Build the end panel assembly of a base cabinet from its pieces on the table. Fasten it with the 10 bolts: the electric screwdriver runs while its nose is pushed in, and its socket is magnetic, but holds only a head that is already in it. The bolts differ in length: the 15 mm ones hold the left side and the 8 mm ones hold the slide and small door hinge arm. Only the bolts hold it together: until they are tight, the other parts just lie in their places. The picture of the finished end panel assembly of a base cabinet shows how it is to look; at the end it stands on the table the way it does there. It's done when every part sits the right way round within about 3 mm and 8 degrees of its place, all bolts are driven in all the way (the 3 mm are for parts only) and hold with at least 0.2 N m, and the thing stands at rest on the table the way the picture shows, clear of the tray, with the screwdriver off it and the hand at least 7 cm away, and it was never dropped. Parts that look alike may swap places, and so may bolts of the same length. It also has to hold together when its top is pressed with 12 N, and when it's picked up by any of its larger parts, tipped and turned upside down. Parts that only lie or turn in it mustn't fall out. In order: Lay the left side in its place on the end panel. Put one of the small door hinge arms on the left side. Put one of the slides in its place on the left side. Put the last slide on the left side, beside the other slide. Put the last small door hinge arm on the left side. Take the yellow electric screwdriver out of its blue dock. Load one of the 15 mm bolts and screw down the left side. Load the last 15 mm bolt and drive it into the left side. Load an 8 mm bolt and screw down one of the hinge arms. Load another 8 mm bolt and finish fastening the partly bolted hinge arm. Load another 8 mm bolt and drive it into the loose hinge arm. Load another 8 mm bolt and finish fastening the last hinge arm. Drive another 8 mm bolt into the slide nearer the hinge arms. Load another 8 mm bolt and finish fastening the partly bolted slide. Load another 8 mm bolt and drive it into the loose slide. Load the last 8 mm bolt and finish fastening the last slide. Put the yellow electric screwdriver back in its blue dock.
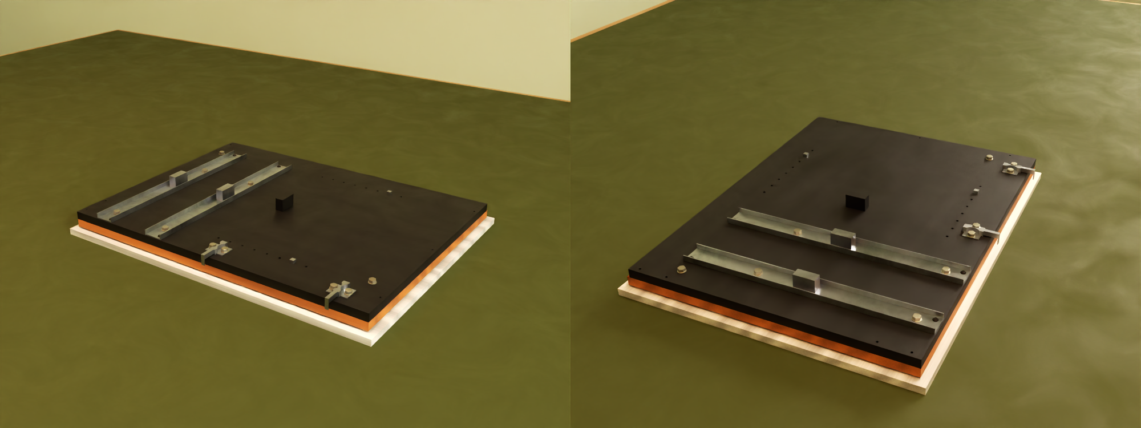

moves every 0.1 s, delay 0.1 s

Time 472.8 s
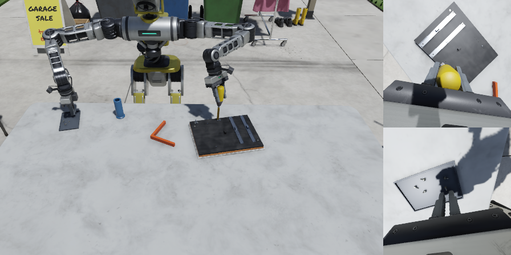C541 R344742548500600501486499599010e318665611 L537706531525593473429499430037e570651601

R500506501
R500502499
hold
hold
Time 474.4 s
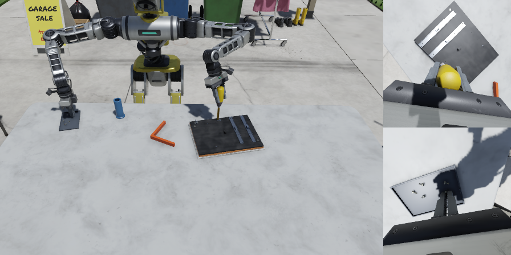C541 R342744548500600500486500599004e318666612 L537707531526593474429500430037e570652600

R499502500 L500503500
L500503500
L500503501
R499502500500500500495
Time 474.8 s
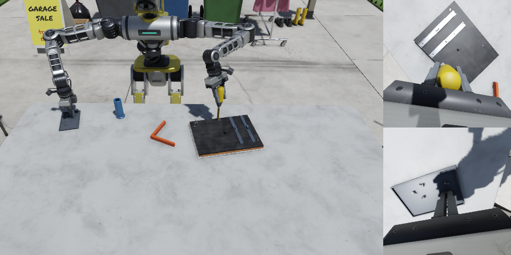C541 R342744548500600500486500599004e318666612 L537707531526593473429500430037e570652600

hold
hold
hold
hold
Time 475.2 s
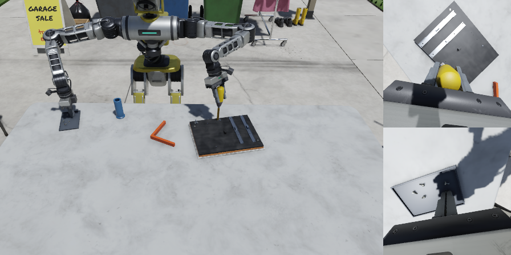C541 R342744548500600500486500599002e318666612 L537707531526593473429499430037e570652601

hold
hold
L500503500
hold
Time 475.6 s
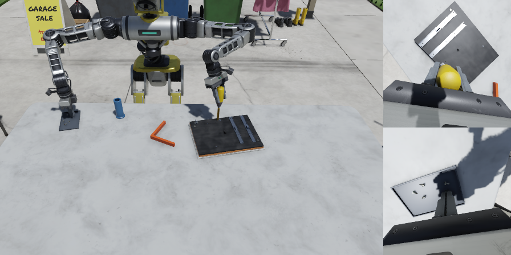C541 R342744548500600500486500599002e318666612 L537707531526593473429499430038e570652601

hold
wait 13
R499501501
R499500501 L500502501
R500497500 L500501501
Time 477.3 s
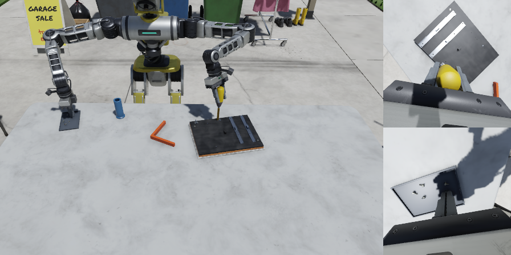C541 R342744548500600500486500599002e318666612 L537707531526593473429500430038e570652600

R502489500501498500500 L499497500
R504481499501494498500 L498493499
R510475497502485494500 L497487500e498493498
R517471495502477490500 L494481500
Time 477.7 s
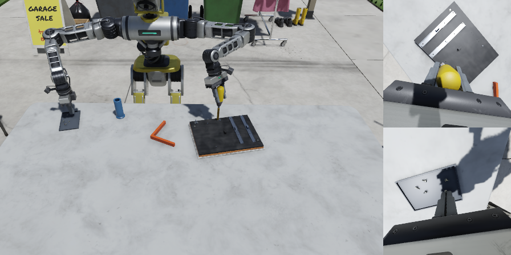C541 R343738548502600502479499598002e318665612 L537706531526593474429500430038e570652600

R523472493502470487500e502496489 L487482499500501500500
R526474492501466486500 L477486497500503500500
R527476493500467485500 L467486497499504500500
R527478494498468484500 L459486498499504500500
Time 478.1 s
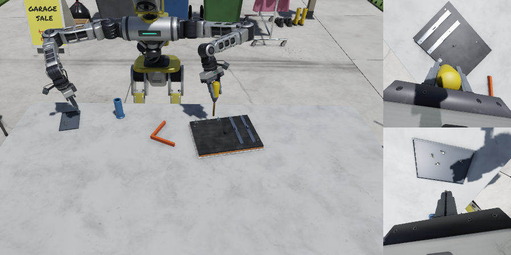C541 R355725544522597510434507574002e319664607 L527698530525593473426500433038e566647594

R528478494496468483500 L457487499500504500500
R529479495495467482500 L457488499500504500500
R528481494493467481500 L456488498500504500500e476485473
R528484493491468480500 L454489498500504500500
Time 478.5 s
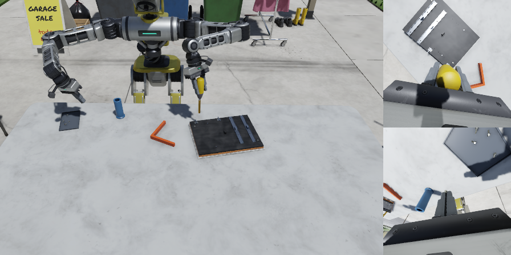C541 R366716542538591518413529539002e321664602 L510693530523593472423500437038e560644585

R527487493489469479500 L453489498500505501500
R527488492488471478500 L454490498500505501500
R526489493486472478500 L457490498500504500500
R525491493484473477500 L459491498500504500500e468489482
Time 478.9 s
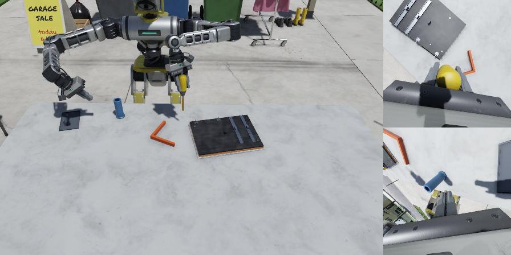C541 R379710539556579526420560491002e325667594 L490689529521593471418500442038e547638573

R526493493483474476500 L460491497500504500500
R527496493482475476500 L460491497499504500500
R528499493481477476500 L458492498499505500500
R528500494480479475500 L456493498500505501500
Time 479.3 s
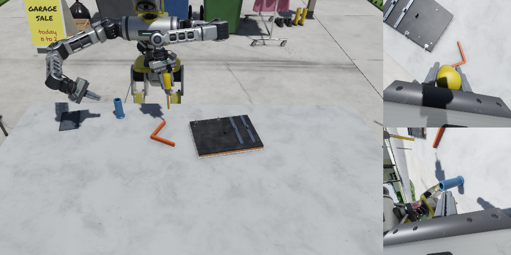C541 R392707536572560533464575444002e331674587 L469685527519593469415500448038e528633564

R526502494478481475500 L456493498500504501500
R525504494477482475500 L456493497500504500500
R524505493478484475500 L456493497500505500500
R524506493478486475500 L456494498500505500500
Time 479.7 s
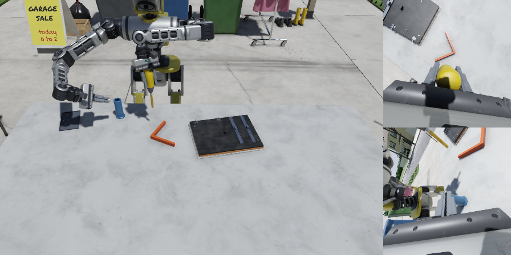C541 R402708533582544537504560420002e337681583 L452682526518593468412501453038e515632560

R525509493477488475500 L456496498499504501500
R526512493476490474500 L459498498499503501500
R526516493477492476500 L467500499500502500500
R526518493480494480500 L474501499
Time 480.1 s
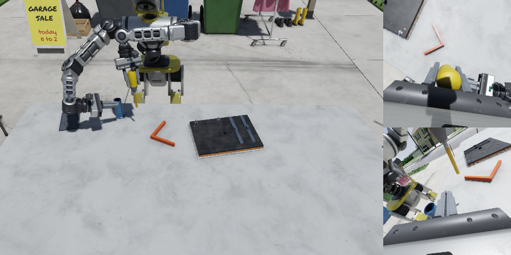C541 R414714530589521541538516409002e350693577 L432682525516593467409500458038e494632559

R523519493488497488500 L478502499
R519517493495499495500 L481502499
R511512495498500498500 L488501500
R505505498 L494500500
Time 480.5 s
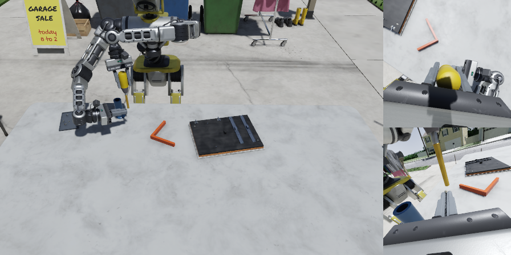C541 R422721527590515541542500409002e360697574 L424683524516593467409501458038e486634560

L498499500
R500501500
R500500500
R500500500
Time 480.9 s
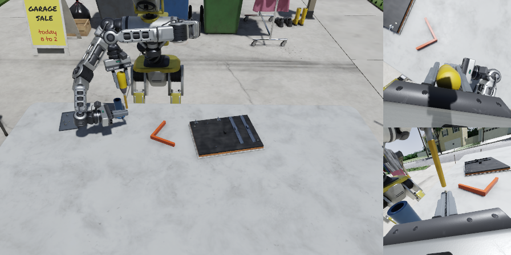C541 R423721527590515541541500409002e360697574 L423683524515593467409500458038e485634560

hold
hold
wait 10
L500501500
L499503500
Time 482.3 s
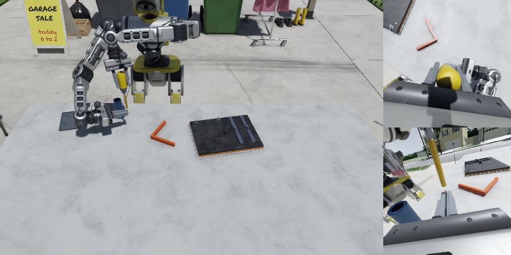C541 R423721527590515541541500409002e360697574 L424683524515593467409500458038e485634560

R500499500 L499506499
L499506499
L500506499
L500505500
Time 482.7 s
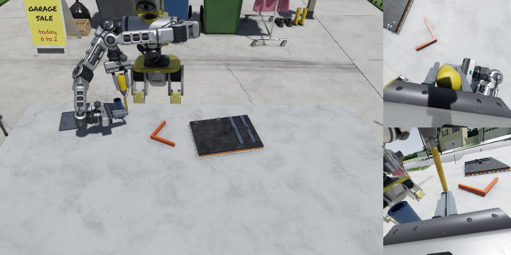C541 R423721527590515541541500409002e360697574 L423685524515593467409500458038e485635560

L500504500
L500505500
L501506499
L501506499
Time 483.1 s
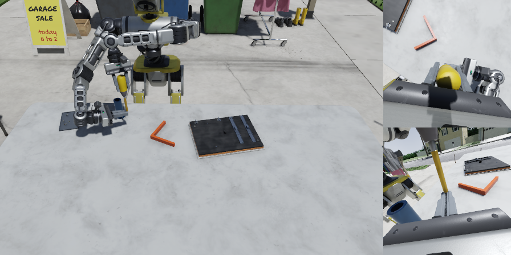C541 R423722527590516541541501409002e360697574 L423687524515593468409500458038e485636560

L501505500
hold
L500504500
R501497500500499499500
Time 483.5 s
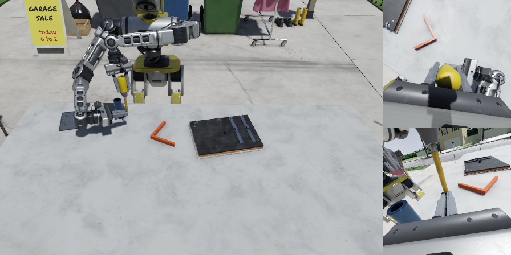C541 R423722527590516541541501409002e360697574 L423688524515593468409500458038e485636559

hold
hold
hold
hold
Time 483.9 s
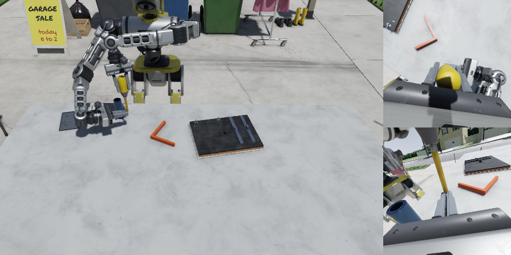C541 R423722527590516541542501409002e360697573 L423688524516593468409501458038e485636559

hold
R500497501
hold
hold
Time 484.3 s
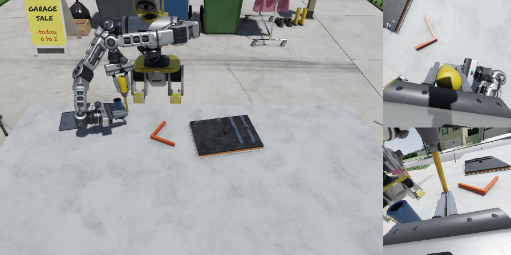C541 R423722527590516541542501409002e360697574 L423688524516593468409501458038e485636559

hold
R501498500500500499514
R501498500500500499512 L500503499
hold
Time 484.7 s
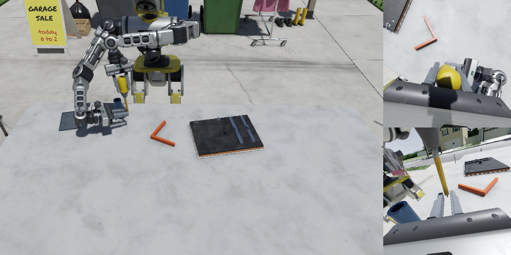C541 R423721527590515541542500409016e360697573 L423689524515593468409501458037e485636559

L500497500
R499502501 L499497501
L499496501
L500495501
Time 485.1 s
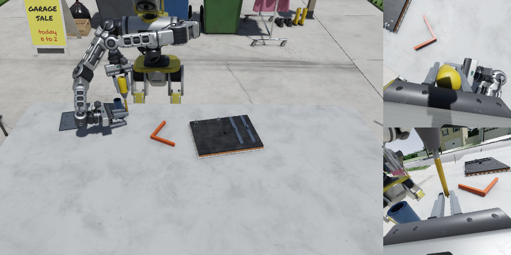C541 R423721527590515541542500409014e360697574 L423688524515593467409500458037e485636559

R498500500 L500493500
R496499498 L502491500
R490497495 L508491501
R484496493501500502496 L518492502500499500500
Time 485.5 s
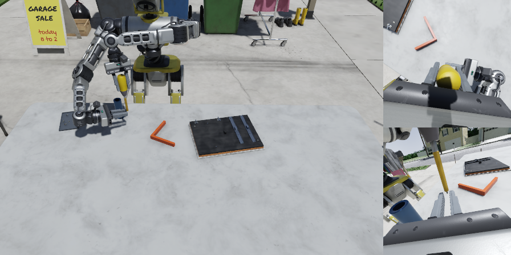C541 R421721526590515541542500409014e360697573 L424686524515593467409500458037e485635560

R479498495506502507500 L533495502500497500500
R477501498512503513500 L545498502500495500500
R476502501518506520500 L550500502500495500500
R476503504522509526500 L552500502500496500500e548495503
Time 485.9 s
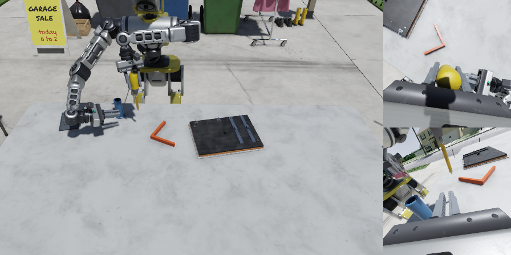C541 R412720524588523540537518409009e358693572 L440684525517593468411500454037e498633558

R475503505524512529500 L553500502500495499500
R475503505524514530500 L553501502500495499500
R475504504523517529500 L552503502501495500500
R475504503522519527500 L551502503501495500500
